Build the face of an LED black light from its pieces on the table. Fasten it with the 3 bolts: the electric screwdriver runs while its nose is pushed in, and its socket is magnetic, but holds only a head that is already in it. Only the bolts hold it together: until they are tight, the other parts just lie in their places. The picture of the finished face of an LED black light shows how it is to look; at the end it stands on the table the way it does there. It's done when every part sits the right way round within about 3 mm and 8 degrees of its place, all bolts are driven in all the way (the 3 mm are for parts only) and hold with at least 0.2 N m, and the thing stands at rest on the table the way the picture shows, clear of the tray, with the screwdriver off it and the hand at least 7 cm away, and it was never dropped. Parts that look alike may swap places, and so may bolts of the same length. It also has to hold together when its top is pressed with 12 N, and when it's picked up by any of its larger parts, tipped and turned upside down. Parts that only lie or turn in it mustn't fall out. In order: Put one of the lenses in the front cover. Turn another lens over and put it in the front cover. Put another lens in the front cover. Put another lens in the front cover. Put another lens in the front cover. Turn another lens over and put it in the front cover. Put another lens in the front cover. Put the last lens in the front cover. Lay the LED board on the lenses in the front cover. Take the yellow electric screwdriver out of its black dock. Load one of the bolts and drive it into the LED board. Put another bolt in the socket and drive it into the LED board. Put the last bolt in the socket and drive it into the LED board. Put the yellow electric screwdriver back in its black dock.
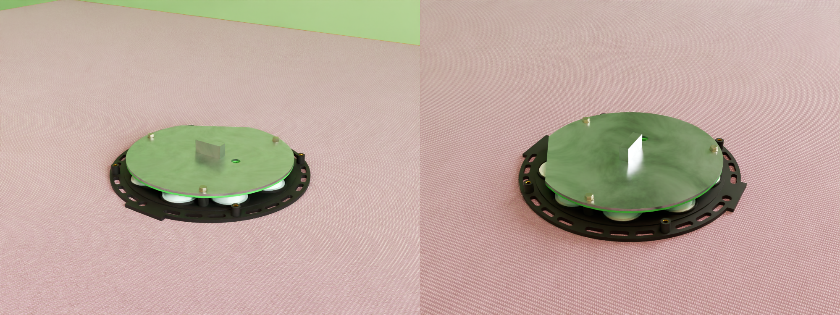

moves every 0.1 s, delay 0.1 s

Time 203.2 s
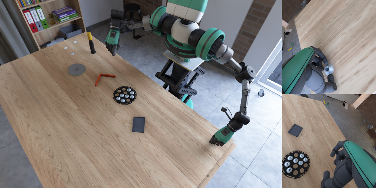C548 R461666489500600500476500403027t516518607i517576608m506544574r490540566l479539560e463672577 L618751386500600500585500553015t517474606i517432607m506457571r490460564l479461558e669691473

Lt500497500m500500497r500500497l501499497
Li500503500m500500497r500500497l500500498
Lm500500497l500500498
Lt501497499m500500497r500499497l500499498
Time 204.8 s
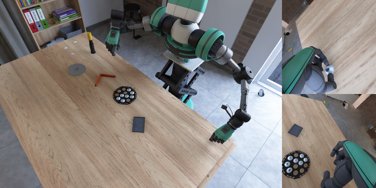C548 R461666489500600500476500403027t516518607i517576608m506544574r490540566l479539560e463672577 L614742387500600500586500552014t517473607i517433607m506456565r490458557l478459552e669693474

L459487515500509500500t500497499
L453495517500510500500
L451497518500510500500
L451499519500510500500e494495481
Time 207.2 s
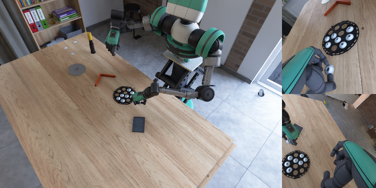C548 R461666489500600500476500403027t516518607i517576608m506544574r490540566l479539560e463672577 L494739450500600500595500468014t517473607i517433608m506456565r490458557l478459552e598707446

L462500529500509501500
L469506524500508501500
L479514517500505501500
L489518510500502501500
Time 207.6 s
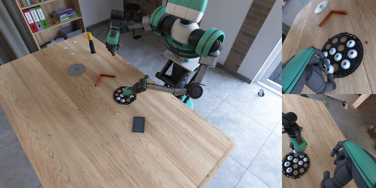C548 R461666489500600500476500403027t516518607i517576608m506544574r490540566l479539560e463672577 L480742460500600500590500457014t517473607i517433608m506456565r490458557l478459552e583706450

L495517504
L499512501
L500506500
hold
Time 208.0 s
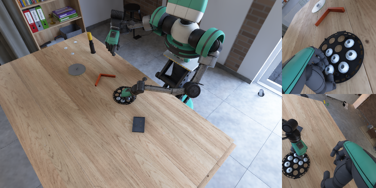C548 R461666489500600500476500403027t516518607i517576608m506544574r490540566l479539560e463672577 L479747461500600500590500456014t517473607i517433608m506456565r490458557l478459552e583707452

hold
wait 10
L500500500
L500502499
L500503499
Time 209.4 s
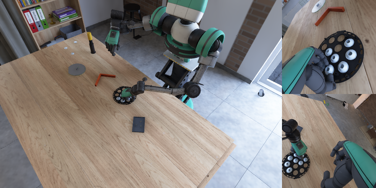C548 R461666489500600500476500403027t516518607i517576608m506544574r490540566l479539560e463672577 L479747461500600500590500457014t517473607i517433608m506456565r490458557l478459552e583707452

L500504500
L500503500
L500503500
hold
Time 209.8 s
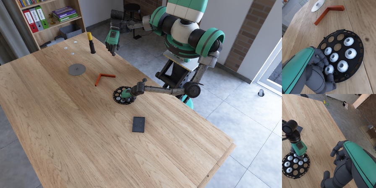C548 R461666489500600500476500403027t516518607i517576608m506544574r490540566l479539560e463672577 L479749461499600500590500457014t517473607i517433608m506456565r490458557l478459552e583707452

hold
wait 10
Lt501497499
hold
Lt500498499i500502499
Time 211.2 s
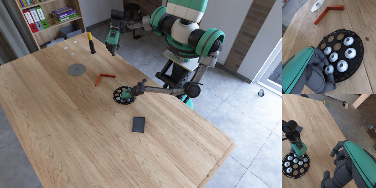C548 R461666489500600500476500403027t516518607i517576608m506544574r490540566l479539560e463672577 L479749461499600500590500457014t517473607i517433608m506456565r490458557l478459552e583707452

Lt499500500i500499500
Lt499501500
Lt500502500i500498500
Lt500503500i500497500
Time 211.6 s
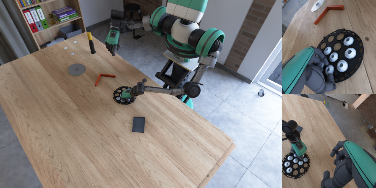C548 R461666489500600500476500403027t516518607i517576608m506544574r490540566l479539560e463672577 L479749461499600500590500457015t516474607i517433607m506456565r490458557l478459552e583707452

Lt500503500m500501503r500500502l500500502
Lm500501506r500501504l501502503
Lm500500506l501502503
L500498500t500502500i499498500m500500506l500501502
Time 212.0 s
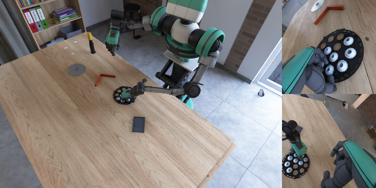C548 R461666489500600500476500403027t516518607i517576608m506544574r490540566l479539560e463672577 L479749461500600500590500457019t516477607i517430608m506457570r490459561l479460555e583707452

L500495500r500500502l500500502
L500492500t500504500i499495500r500500502l500500502
L500490501m500500501r500500502
L500489501r500500502l500500502
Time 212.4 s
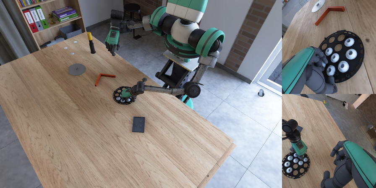C548 R461666489500600500476500403027t516518607i517576608m506544574r490540566l479539560e463672577 L479746461499600500590500457025t517481607i516425608m506457574r490459563l478461557e583707452

L500491500r500500502
L501494500r500500502l500500502
hold
hold
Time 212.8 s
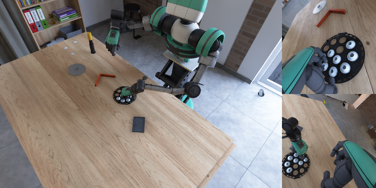C548 R461666489500600500476500403027t516518607i517576608m506544574r490540566l479539560e463672577 L479744461500600500590500457026t516481607i516425608m506457574r490459566l479461559e583706451

Ll501500500
Lr500501501
hold
hold
hold
hold
hold
hold
L500499500
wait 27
L500494500
L501485500
L506474495500499500500
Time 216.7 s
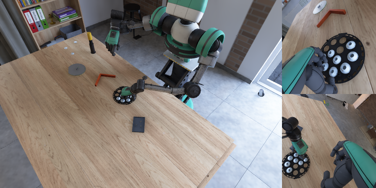C548 R461666489500600500476500403027t516518607i517576608m506544574r490540566l479539560e463672577 L479743461500600500590500457026t516481607i516425608m506457574r490460566l479461559e582706451

L513466488500498500500
L522467481500493499500
L530473475500487499500
L536480470500484499500
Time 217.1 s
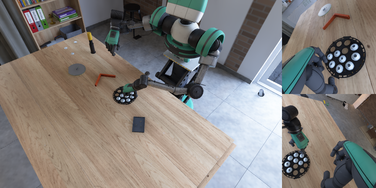C548 R461666489500600500476500403027t516518607i517576608m506544574r490540566l479539560e463672577 L486729455500600499593500464026t516481607i516425608m506457574r490460566l479461559e590704445

L538484467501484500500
L539486467501485500500
L538486468500487499500
L537486468500487499500
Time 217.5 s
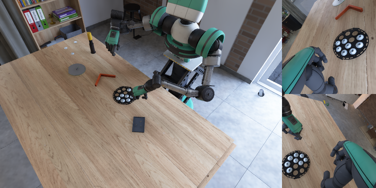C548 R461666489500600500476500403027t516518607i517576608m506544574r490540566l479539560e463672577 L500722443499600500599501484026t516481607i516425608m506457574r490460566l479461559e602704442

L537487467500487499500e532496494
L537487467500485499500
L538487468500483499500
L539486467500483499500
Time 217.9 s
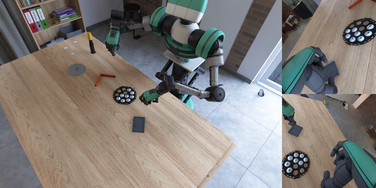C548 R461666489500600500476500403027t516518607i517576608m506544574r490540566l479539560e463672577 L519715428499600500600501508026t516481607i516425608m506457574r490460566l479461559e621701439

L540486467500483499500
L537486470500484499500
L533487473500487499500
L525490479500490499500
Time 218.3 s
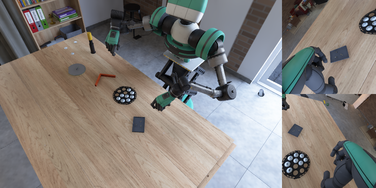C548 R461666489500600500476500403027t516518607i517576608m506544574r490540566l479539560e463672577 L534710416500600500596500529026t516481607i516425608m506457574r490460566l479461559e632697439

L516493486500493500500
L508496493
L503498497500499499500
hold
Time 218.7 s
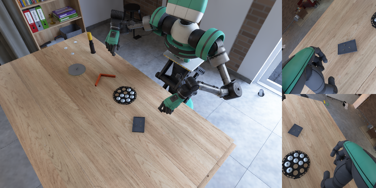C548 R461666489500600500476500403027t516518607i517576608m506544574r490540566l479539560e463672577 L541707410499600500592501540026t516481607i516425608m506457574r490460566l479461559e638694439

L500500500
hold
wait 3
B500499500
B500495500
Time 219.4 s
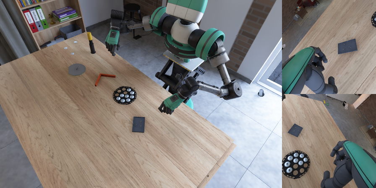C548 R461666489500600500476500403027t516518607i517576608m506544574r490540566l479539560e463672577 L542707409500600500592500540026t516481607i516425608m506457574r490460566l479461559e637694439

B500488500
B500481500
B500473500
B500466500
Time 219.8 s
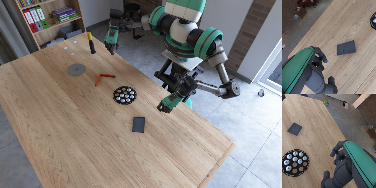C548 R457666493499600500476500403027t516518607i517576608m506544574r490540566l479539560e457672583 L538707413500600500592500540026t516481607i516425608m506457574r490460566l479461559e632694445

B500460500
B500455500
B499450501
B499445501
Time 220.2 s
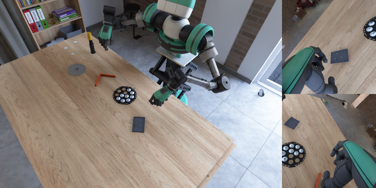C548 R444666506499600500476500403027t516518607i517576608m506544574r490540566l479539560e444672597 L525707427500600500592500540026t516481607i516425608m506457574r490460566l479461559e619694459

B500441500
B500439500
B500437500
B500436500
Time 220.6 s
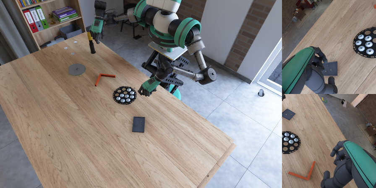C548 R427666525500600500476500403027t516518607i517576608m506544574r490540566l479539560e426672616 L507707446500600500592500540026t516481607i516425608m506457574r490460566l479461559e600694478

B500437500
B499438501
B499439501
B500442500
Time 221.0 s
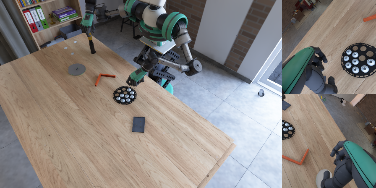C548 R408666545500600500477500403027t516518607i517576608m506544574r490540566l479539560e407672635 L489707465500600500592500540026t516481607i516425608m506457574r490460566l479461559e582694497

B500447500
B500451500
B500456500
B499462500
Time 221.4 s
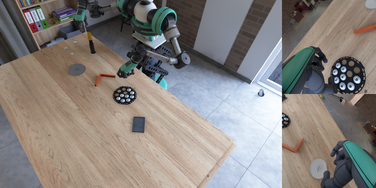C548 R393666560500600500476500403027t516518607i517576608m506544574r490540566l479539560e395672647 L474707480501600500592500540026t516481607i516425608m506457574r490460566l479461559e570694510

B499469500
B500476500
B500483500
B500490500
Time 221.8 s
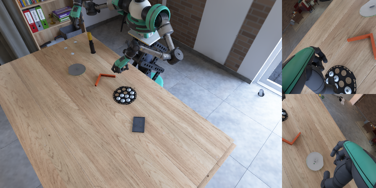C548 R384666570500600500476500403027t516518607i517576608m506544574r490540566l479539560e386672658 L465706491501600499592500540026t516481607i516425608m506457574r490460566l479461559e561694520

hold
hold
hold
hold
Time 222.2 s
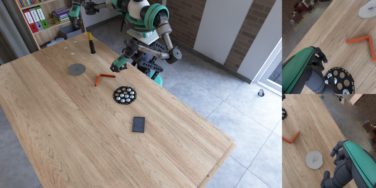C548 R382666571500600500476500403027t516518607i517576608m506544574r490540566l479539560e384672660 L463707492500600500592500540026t516481607i516425608m506457574r490460566l479461559e559694522

hold
hold
hold
hold
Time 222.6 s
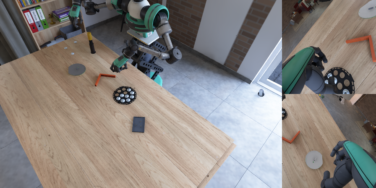C548 R382666571500600500476500403027t516518607i517576608m506544574r490540566l479539560e384672659 L463707492500600500592500540026t516481607i516425608m506457574r490460566l479461559e559694522

hold
hold
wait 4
R499501501500501500500
R496505505500503500500
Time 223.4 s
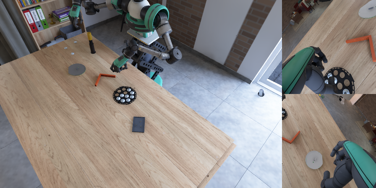C548 R382666571500600500476500403027t516518607i517576608m506544574r490540566l479539560e384672660 L463707492500600500592500540026t516481607i516425608m506457574r490460566l479461559e559694522

R491511510500506500500
R486518517500510500500
R483523522500514500500
R481526525500516500500
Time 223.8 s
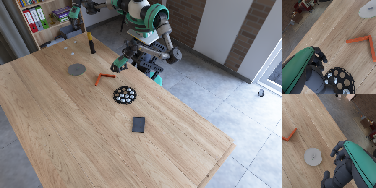C548 R378672577500600500465500406027t516518607i517576608m506544574r490540566l479539560e386674670 L463707492500600500592500540026t516481607i516425608m506457574r490460566l479461559e559694522

R480526526500517500500
R480526525500518500500
R481526524500518500500
R481526524500517500500
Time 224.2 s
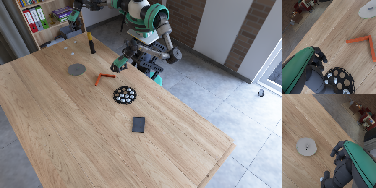C548 R370682586500600500445500417027t516518607i517576608m506544574r490540566l479539560e389673682 L463707492500600500592500540026t516481607i516425608m506457574r490460566l479461559e559694522

R481525525500517501500
R483524525500518501500
R484524524500517500500
R482526526501516500500
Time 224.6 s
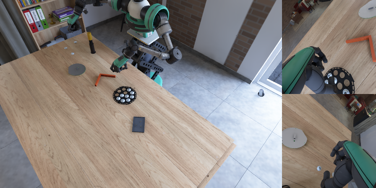C548 R361695598499600499423499436027t516518607i517576608m506544574r490540566l479539560e396665697 L463707492500600500592500540026t516481607i516425608m506457574r490460566l479461559e559694522

R479528529501515500500
R479529532500515500500
R481529533500515500500e509456509
R481530533500516500500
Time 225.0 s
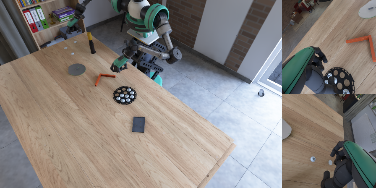C548 R352707611500600500410500456027t516518607i517576608m506544574r490540566l479539560e400647703 L463707492500600500592500540026t516481607i516425608m506457574r490460566l479461559e559694522

R480530533500517500500
R482529533500517500500
R484528532500518500500
R485528531500518501500
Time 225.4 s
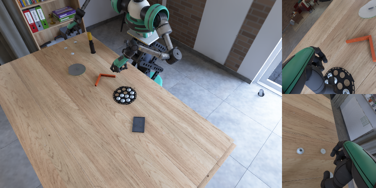C548 R344720625500600500402500480027t516518607i517576608m506544574r490540566l479539560e401643704 L463707492500600500592500540026t516481607i516425608m506457574r490460566l479461559e559695521

R486529530500517501500
R488528527501516500500
R490527522501514500500
R493525514500509500500
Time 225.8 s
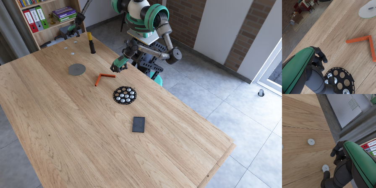C548 R338733637500600500400500505027t516518607i517576608m506544574r490540566l479539560e400648704 L463707492500600500592500540026t516481607i516425608m506457574r490460566l479461559e559695521

R496523508
R499518504
R500513502
R500507500
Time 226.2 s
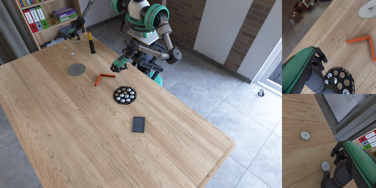C548 R336742640500600500400500510027t516518607i517576608m506544574r490540566l479539560e399654703 L463707492500600500592500540026t516481607i516425608m506457574r490460566l479461559e559695521

R500502500
hold
hold
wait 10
R499504502
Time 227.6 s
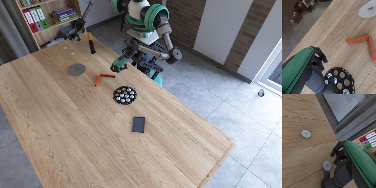C548 R336743640500600500400500510027t516518607i517576608m506544574r490540566l479539560e399654703 L463707492500600500592500540026t516481607i516425608m506457574r490460566l479461559e559695521

R498509504
R498510505
R499509504
R499508502
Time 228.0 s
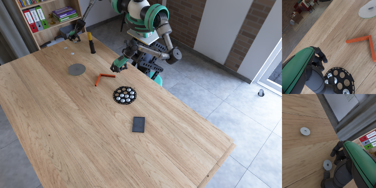C548 R335747642500600500400500510027t516518607i517576608m506544574r490540566l479539560e399656703 L463707492500600500592500540026t516481607i516425608m506457574r490460566l479461559e559695521

R500507501
hold
R500501500
R500500500
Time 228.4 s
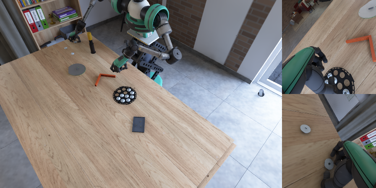C548 R335749642500600500400500510027t516518607i517576608m506544574r490540566l479539560e399658703 L463707492500600500592500540026t516481607i516425608m506457574r490460566l479461559e559695521

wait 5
Rt501501500i500499500
Rt501503499i500497499m500500499r500500499l500500498
Rt500504499i500496499m500500497r500500497l501500497
Rt500504499i500496499
Rm500500497r500500497l501501497
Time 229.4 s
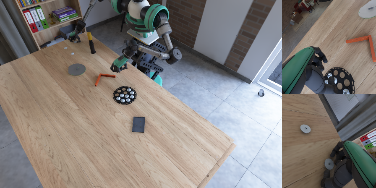C548 R335749642500600500400500510022t516521606i517573607m506544572r490540564l479539558e399658703 L463707492500600500592500540026t516481607i516425608m506457574r490460566l479461559e559695521

Rt500502500i500498500m500500497r500500497
Ri500498500m500500497r500500497l500500498
Rt501498501i500501501m500500504r500500502l500499503
Rt501499501i500500501r500500505l500499504
